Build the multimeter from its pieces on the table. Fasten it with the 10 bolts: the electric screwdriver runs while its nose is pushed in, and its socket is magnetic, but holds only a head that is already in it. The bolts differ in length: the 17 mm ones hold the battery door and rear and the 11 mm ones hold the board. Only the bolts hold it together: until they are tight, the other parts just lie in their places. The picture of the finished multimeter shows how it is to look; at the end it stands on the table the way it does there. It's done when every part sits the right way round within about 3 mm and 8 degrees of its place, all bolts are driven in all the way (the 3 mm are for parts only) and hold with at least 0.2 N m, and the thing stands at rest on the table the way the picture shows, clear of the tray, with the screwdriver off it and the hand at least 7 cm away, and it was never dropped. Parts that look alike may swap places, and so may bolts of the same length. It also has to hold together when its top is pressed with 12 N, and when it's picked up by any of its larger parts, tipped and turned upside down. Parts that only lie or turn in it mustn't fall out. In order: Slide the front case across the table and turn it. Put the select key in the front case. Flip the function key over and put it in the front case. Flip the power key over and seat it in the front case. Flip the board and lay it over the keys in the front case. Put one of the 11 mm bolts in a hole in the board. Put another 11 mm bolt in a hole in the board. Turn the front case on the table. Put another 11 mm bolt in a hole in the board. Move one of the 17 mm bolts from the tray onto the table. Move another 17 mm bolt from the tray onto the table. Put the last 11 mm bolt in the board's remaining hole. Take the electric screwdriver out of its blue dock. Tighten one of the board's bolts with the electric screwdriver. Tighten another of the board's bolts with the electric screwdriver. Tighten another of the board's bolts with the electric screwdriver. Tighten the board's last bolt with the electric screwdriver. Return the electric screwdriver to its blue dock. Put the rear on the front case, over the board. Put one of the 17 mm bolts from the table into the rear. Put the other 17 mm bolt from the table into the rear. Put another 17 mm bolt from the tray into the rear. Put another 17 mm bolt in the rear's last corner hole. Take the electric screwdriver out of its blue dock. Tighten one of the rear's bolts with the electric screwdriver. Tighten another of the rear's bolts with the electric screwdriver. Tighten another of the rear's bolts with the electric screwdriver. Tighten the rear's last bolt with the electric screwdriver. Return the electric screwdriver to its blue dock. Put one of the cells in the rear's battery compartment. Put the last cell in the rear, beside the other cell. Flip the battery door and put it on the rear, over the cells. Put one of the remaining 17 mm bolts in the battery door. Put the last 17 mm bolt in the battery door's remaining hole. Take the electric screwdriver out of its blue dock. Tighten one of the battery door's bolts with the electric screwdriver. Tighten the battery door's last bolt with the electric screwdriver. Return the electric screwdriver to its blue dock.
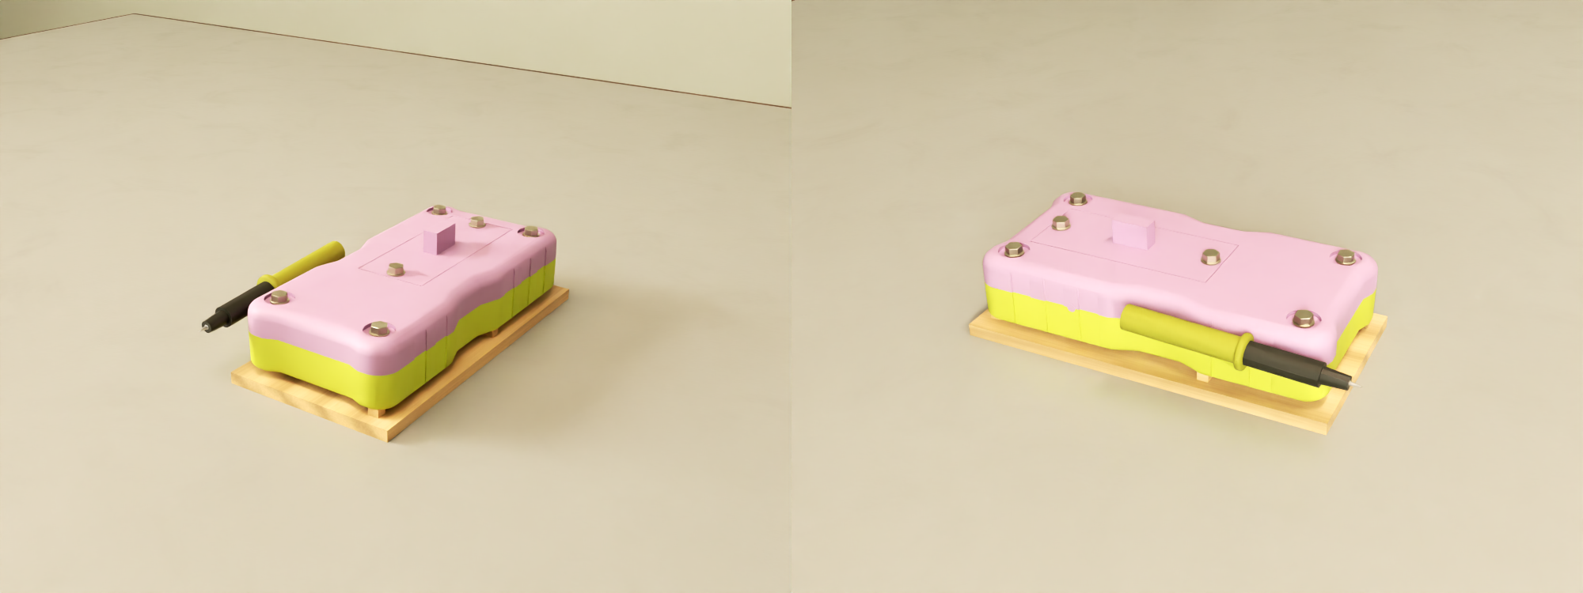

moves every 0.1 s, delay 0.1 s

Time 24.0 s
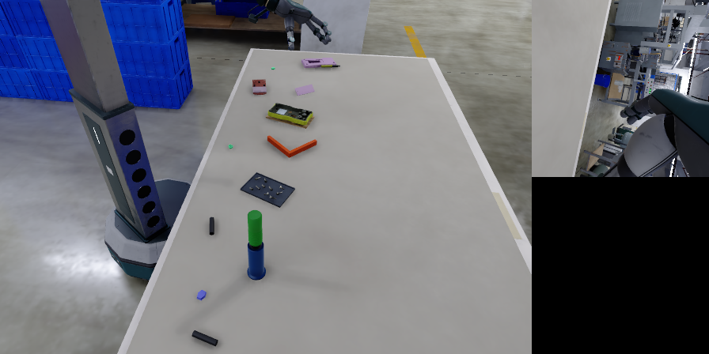C541 R531598510533563430591500542096t515488623i521606624m504606625e450484547

R500500496 B475498582
R500500494500501500500 B476498579
R500500492 B477498575
R500500491500502500500 B478498571
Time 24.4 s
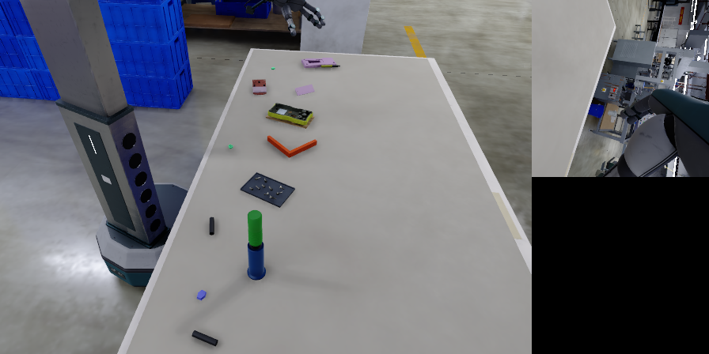C541 R533598541548563439578500562096t515488623i521606624m504606625e446484558

R500500489 B480498566
R501500487500502500500 B481498561
R502500486500502500500 B483498555
R502500485500503500500 B484499549
